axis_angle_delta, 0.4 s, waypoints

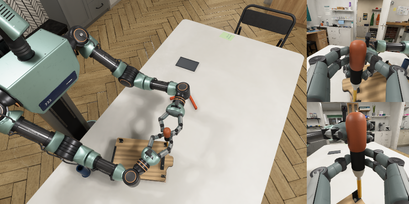R 650 89 209, 18 98 6, 98 -18 0, 22, tips 0 -20 145, 12 19 146, -12 19 146. L 649 103 257, 15 -99 -1, -99 -15 0, 27, tips 0 22 144, 12 -22 146, -12 -23 146. Base. Camera 833 -250 1088, -32 46 -83, 86 51 -5

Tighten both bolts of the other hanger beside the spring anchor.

right position: 0.0 0.0 -1.0; rotation: -0.73 0.12 -0.68 0.7; gripper: 0.7; thumb: 0.0 3.1 -1.6; index: 0.0 -2.8 -1.2; middle: 0.0 -2.6 -1.2
left position: 0.0 0.0 -0.8; rotation: 0.53 0.84 -0.08 0.1; gripper: 1.2; thumb: 0.0 -3.2 -1.6; index: 0.0 2.6 -1.1; middle: 0.0 2.5 -0.9
base: 0.0 0.0 0.0
